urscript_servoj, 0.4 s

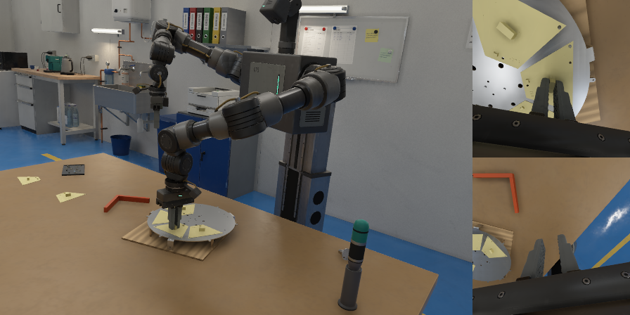R joints 119 43 -122 125 -69 11 11, 439 -301 1048, 0 -1 -100, -39 -92 0, 22. L joints 77 14 -106 77 -68 -8 71, 539 131 812, 1 0 -100, 99 12 1, 9. Torso joints 792. Base. Camera 998 1158 1353, -53 -81 -26, -84 53 7
servoj([2.0833, 0.7521, -2.1234, 2.1827, -1.2129, 0.1927, 0.1836]) # right
rq_move(205) # right
servoj([1.3502, 0.2441, -1.8579, 1.3484, -1.1913, -0.1416, 1.2326]) # left
rq_move(234) # left
set_torso([0.792])
set_base([0.000, 0.000, 0.0000])

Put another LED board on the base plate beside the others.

servoj([1.3482, 0.2471, -1.8578, 1.3532, -1.1867, -0.1469, 1.2325]) # left
rq_move(205) # left
set_base([0.000, 0.000, -0.0002])
